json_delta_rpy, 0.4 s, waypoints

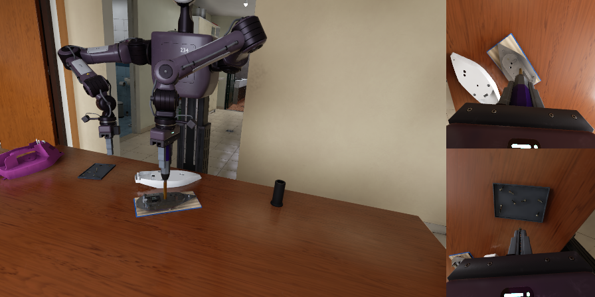R 333 -213 89, 9 10 -99, -90 -42 -13, 2. L 496 134 167, 0 0 -100, 100 -1 0, 29. Base. Camera 1191 495 493, -92 -22 -32, -26 96 8

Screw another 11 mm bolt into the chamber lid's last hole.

{"right": {"position": {"x": 30.8, "y": 60.1, "z": 2.6}, "rotation": {"roll": 2.1, "pitch": -24.6, "yaw": 36.6}, "grip": 0.00}, "left": {"position": {"x": 0.0, "y": -0.1, "z": -3.6}, "rotation": {"roll": 0.1, "pitch": 0.0, "yaw": 0.0}, "grip": 0.00}}
